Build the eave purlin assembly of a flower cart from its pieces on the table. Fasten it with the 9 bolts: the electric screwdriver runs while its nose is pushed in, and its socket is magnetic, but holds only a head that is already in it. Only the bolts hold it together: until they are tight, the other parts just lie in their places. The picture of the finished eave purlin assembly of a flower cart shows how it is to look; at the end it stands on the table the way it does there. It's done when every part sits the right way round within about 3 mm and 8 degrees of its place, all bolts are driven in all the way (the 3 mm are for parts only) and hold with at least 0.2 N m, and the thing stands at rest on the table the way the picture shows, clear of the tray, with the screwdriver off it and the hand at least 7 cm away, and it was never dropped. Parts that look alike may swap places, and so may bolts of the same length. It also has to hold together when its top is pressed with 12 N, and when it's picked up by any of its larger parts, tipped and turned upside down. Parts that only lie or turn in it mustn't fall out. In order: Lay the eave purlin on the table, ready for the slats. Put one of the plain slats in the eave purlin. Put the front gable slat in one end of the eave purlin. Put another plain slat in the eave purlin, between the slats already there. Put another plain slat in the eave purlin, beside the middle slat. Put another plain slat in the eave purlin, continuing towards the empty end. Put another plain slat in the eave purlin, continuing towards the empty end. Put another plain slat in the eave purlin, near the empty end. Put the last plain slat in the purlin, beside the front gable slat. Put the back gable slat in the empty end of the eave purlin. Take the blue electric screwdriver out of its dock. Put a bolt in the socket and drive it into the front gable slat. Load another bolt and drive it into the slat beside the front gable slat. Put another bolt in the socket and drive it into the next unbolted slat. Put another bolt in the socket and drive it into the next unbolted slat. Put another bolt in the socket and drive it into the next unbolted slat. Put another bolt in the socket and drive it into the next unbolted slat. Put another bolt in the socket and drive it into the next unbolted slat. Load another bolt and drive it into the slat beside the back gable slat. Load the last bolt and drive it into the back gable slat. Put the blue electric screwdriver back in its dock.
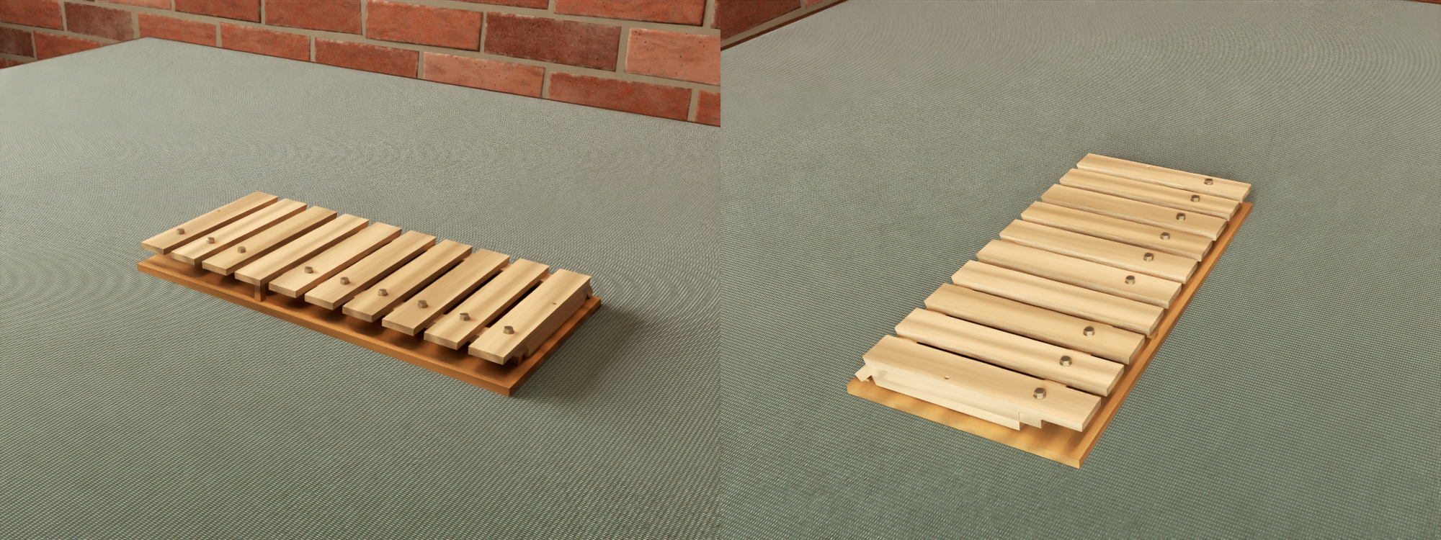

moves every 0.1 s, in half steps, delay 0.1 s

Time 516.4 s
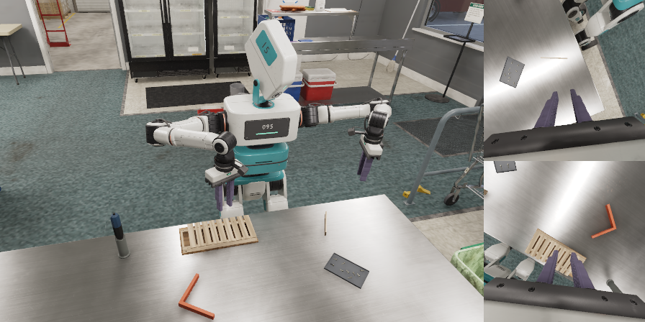C533 R493692470500600500423500436032e429638507 L632691525500600501500499600032e660643592

R507500498500498500500 L502500507 B500500577
L500500503 B500500575
R496500501 L499500496 B500500571
R487500500499502498500 L497500490502502499500 B500500566
R482500498499504498500 L494500485502504499500 B500500560
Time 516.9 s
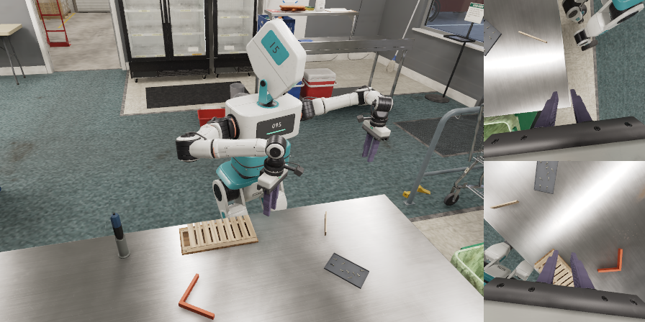C533 R532692467500600500446500416032e460638483 L649691561500600501471499596032e655644634

R477500498500506500500 L493500478500504500500 B500500552
R472500495500506500500 L494500473500506500500 B500500544
R468500494500508500500 L494500467500508500500 B500500534
R465500492500508500500 L493498463500508500500 B500500524
R461500491500508500500 L493498461500508500500 B500500514
